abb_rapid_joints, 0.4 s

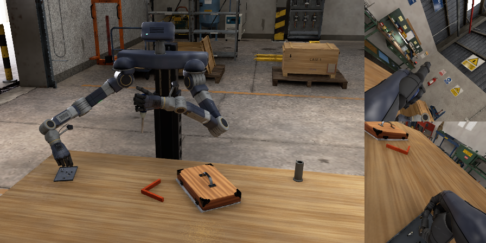R joints 59 61 -69 50 95 -74 -60, 545 -369 49, -12 18 -98, 73 68 4, 0, tips 18 38 106, 20 51 108, 7 45 63, -10 43 56, -22 42 51. L joints 42 46 -62 108 96 -27 51, 471 -31 433, -17 -97 18, -98 15 -13, 0, tips 64 -96 79, 22 -43 79, 5 -40 77, -11 -39 76, -29 -48 77. Torso joints 551. Base. Camera 2122 531 946, -92 -18 -35, -19 98 -1
T_ROB_R: MoveAbsJ [58.8,60.7,-69.0,49.6,95.2,-74.3,-60.2], vmax, fine, tool0;
T_ROB_R: g_MoveTo 0.0;
T_ROB_R: Set_thumb [18.0,38.4,105.8];
T_ROB_R: Set_index [20.0,50.9,107.7];
T_ROB_R: Set_middle [6.6,44.7,63.0];
T_ROB_R: Set_ring [-9.8,43.3,55.7];
T_ROB_R: Set_little [-21.5,41.8,51.0];
T_ROB_L: MoveAbsJ [41.9,45.9,-62.2,108.4,96.2,-27.0,50.7], vmax, fine, tool0;
T_ROB_L: g_MoveTo 0.0;
T_ROB_L: Set_thumb [64.4,-95.7,79.4];
T_ROB_L: Set_index [21.6,-42.9,78.6];
T_ROB_L: Set_middle [5.0,-39.8,77.1];
T_ROB_L: Set_ring [-11.0,-38.6,76.1];
T_ROB_L: Set_little [-29.1,-48.1,77.1];
Set_torso [551.3];
Set_base [0.0,0.0,0.0];

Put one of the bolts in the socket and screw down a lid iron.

T_ROB_R: MoveAbsJ [54.4,58.5,-68.6,50.3,100.6,-81.1,-48.3], vmax, fine, tool0;
T_ROB_R: Set_thumb [18.5,42.0,104.2];
T_ROB_R: Set_index [20.1,47.0,105.5];
T_ROB_R: Set_ring [-9.9,43.6,55.5];
T_ROB_R: Set_little [-21.0,41.6,51.3];
T_ROB_L: MoveAbsJ [42.1,45.9,-62.3,108.5,96.1,-27.2,50.5], vmax, fine, tool0;
T_ROB_L: Set_thumb [64.3,-95.8,79.4];
T_ROB_L: Set_index [21.6,-43.8,73.4];
T_ROB_L: Set_middle [5.0,-41.2,70.4];
T_ROB_L: Set_ring [-11.1,-39.7,70.9];
T_ROB_L: Set_little [-28.9,-47.9,76.0];
Set_torso [553.1];
